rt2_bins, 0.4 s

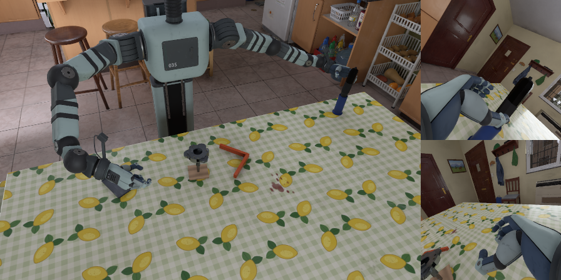R 588 -240 192, -24 85 -47, 96 27 0, 29, tips 13 11 91, 13 68 92, 5 36 62, -8 34 55. L 274 750 160, 87 -49 0, -49 -87 -2, 57, tips 12 -5 105, 18 -75 105, 3 -74 105, -11 -75 102. Base. Camera 1211 -265 882, -69 25 -68, 34 94 1

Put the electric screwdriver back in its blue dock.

1 128 128 128 128 128 128 163 128 128 128 128 128 128 128 128 128 128 128 128 128 128 128 128 128 128 73 128 128 128 128 128 128 128 128 128 128 128 128 128 128 128
